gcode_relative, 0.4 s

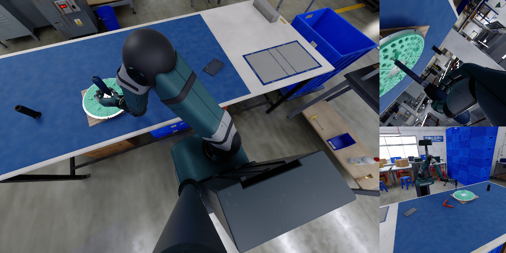R 514 426 179, 98 15 -13, -16 99 0, 24, tips 16 29 123, 22 68 125, 5 68 125. Base. Camera -7 155 716, 34 -12 -93, -33 -95 0

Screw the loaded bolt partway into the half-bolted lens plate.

G91 G1 X0.2 Y0.3 Z-3.5 A0.1 B-1.1 C0.0 S9.1
